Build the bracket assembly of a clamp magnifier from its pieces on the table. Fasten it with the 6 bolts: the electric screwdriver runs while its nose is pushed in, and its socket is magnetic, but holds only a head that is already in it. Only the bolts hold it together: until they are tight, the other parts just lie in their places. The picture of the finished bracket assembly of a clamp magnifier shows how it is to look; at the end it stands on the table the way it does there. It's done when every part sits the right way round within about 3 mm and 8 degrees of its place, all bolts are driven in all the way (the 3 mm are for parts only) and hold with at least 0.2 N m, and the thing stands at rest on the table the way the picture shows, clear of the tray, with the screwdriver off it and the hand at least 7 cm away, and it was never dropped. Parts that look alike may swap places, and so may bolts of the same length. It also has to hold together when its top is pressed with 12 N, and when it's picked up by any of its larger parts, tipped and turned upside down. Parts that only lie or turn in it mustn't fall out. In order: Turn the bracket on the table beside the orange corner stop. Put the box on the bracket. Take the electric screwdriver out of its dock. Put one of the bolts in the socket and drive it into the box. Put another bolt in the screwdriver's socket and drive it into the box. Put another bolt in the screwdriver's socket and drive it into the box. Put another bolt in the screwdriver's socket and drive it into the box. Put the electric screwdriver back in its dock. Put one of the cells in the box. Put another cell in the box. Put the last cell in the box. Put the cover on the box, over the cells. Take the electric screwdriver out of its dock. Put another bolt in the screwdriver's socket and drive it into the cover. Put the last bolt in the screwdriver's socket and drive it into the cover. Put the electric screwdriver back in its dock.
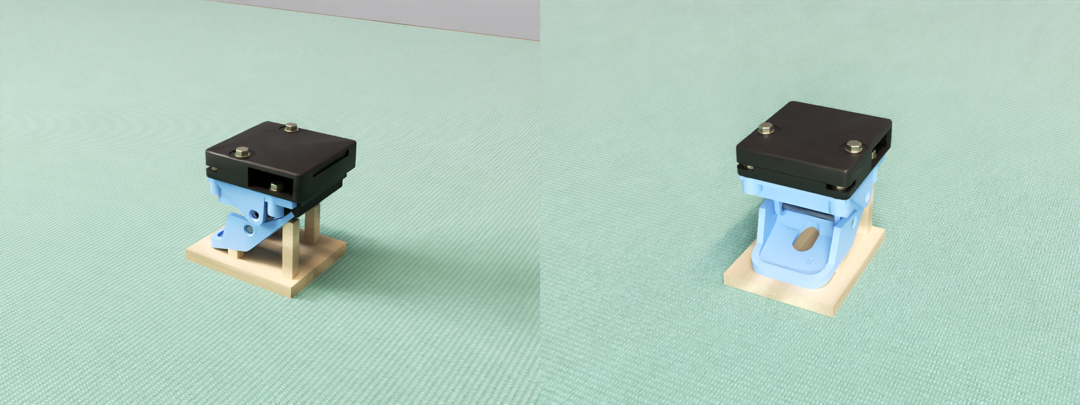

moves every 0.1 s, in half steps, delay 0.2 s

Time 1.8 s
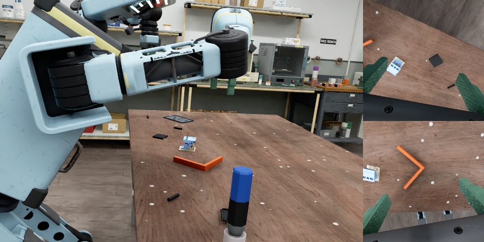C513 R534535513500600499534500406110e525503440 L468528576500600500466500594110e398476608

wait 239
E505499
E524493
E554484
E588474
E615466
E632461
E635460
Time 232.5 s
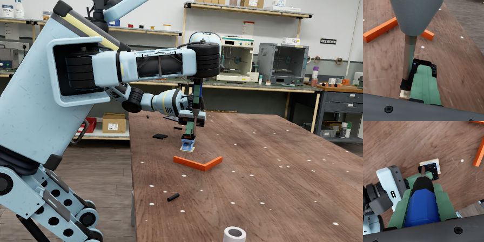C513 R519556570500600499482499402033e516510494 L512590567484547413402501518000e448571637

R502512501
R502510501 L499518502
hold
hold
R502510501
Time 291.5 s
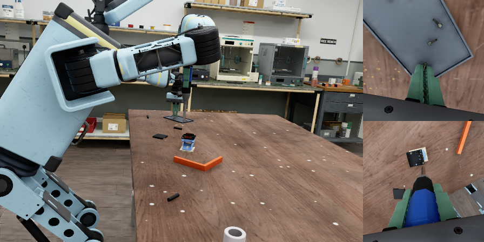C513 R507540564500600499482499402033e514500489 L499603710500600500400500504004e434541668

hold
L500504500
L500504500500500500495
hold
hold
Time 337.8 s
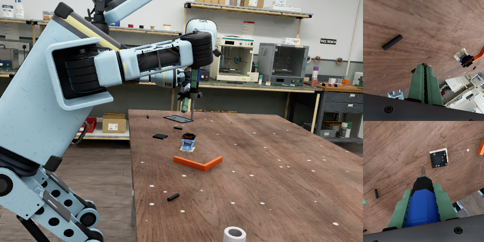C513 R516542582500600499482499402033e511503506 L508581641489575434543444429002e439543664

L507502443467544450500e512526483
L509502444466542447500
L511500445467540444500
L511498445466538441500
L509500444466534441500
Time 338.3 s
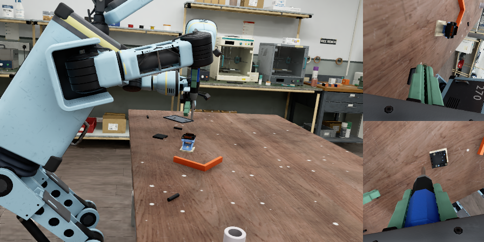C513 R516542581500600499482499402033e511503506 L511581623486555418473418450002e442551659

L507500443466530441500
L508498441464528439500
L511498440464526434500
L513500439463524432500
L510500442465520437500
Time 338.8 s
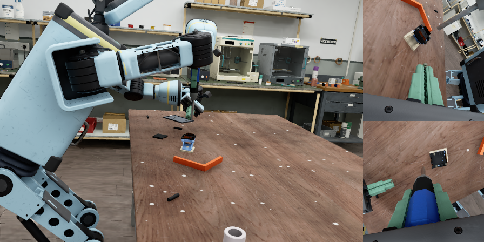C513 R516542582500600499482499402033e511503506 L514581607484534407420440492002e446560651

L505502444468514446500
L501504449476508460500
L498504453484506473500
L494504458493504485500
L493506459
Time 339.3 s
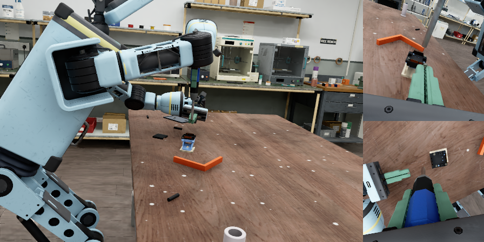C513 R516542582500600499482499402033e511503506 L516581592482514403402492517002e449569640

L494506470501500498500
L495504479
L498502489
L500500494
hold
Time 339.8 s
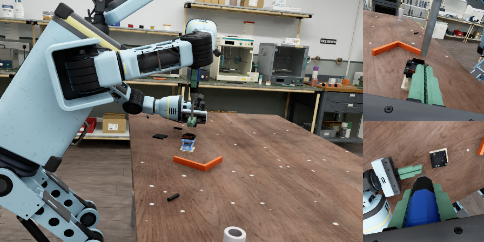C513 R516542582500600499482499402033e511503506 L514582583481512403402500519002e448573637

hold
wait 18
R498500499
R496502501
R495504502
R495506502
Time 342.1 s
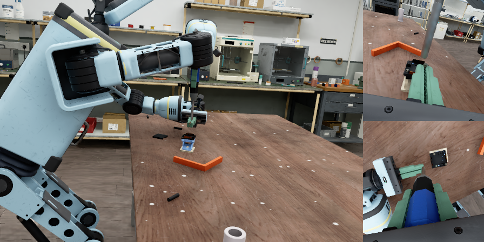C513 R515542582500600499482499402033e511503506 L514582581481512403402500519002e448573637

R496506501 L500498500
R496506499
R498504499
R500504500
R500502500
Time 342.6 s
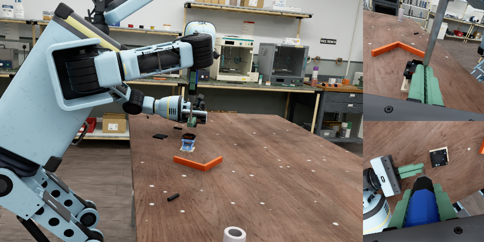C513 R514545582500600499482499402033e511504506 L514582581481512403402500519002e448573637

R501504498
R501506498
R500508500 L500498500498500499500
R500508500
R498510499
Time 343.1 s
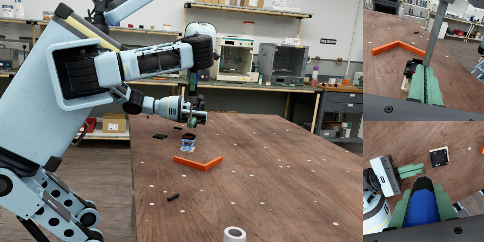C513 R514545582499600500482500402033e511505506 L514583581481513403402499519002e448573637

hold
hold
R500502500
R497496501
R498494499
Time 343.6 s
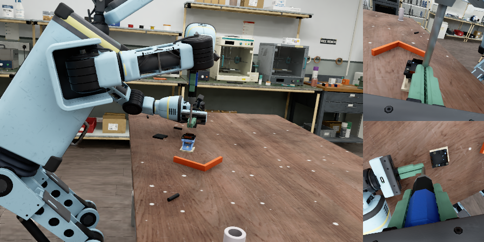C513 R514546582499600500482500402033e512505506 L514583581481513403402500519002e448573637

R498498499
hold
hold
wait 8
L500498500500500500514
L500498500500500500504
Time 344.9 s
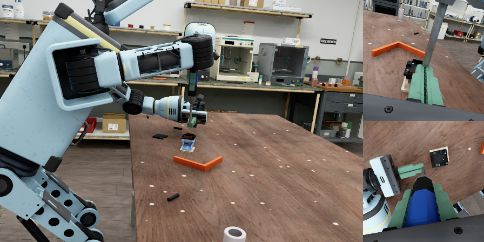C513 R514546582500600500482500402033e511505506 L514583581481512403402500519002e448573637

hold
hold
L500502500500500500503
R500494500
R500490500 L498502499
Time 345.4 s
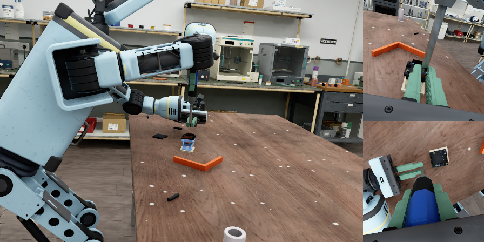C513 R514546582500600499482499402033e511505506 L514582581481512403402500519009e448573637

R500484500 L498502499
R500484494 L499504497502500501497
R504486482 L496506492506500500500
R506490470 L496504482511500498497
R505492457 L497504473521500495500
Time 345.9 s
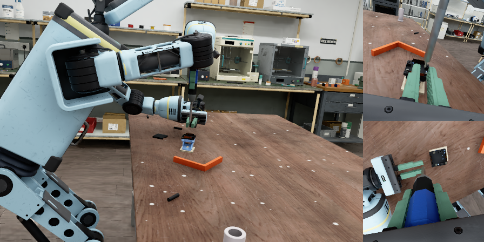C513 R514544581500600499482499402033e511504506 L514583581481513403402500519009e448573637

R505496449e512494449 L496504469525500494495
R508498448 L495504466527500495500
R509498450 L494506464529500495500
R508502454 L495504466527500495500
R506510464 L495508473523500495500
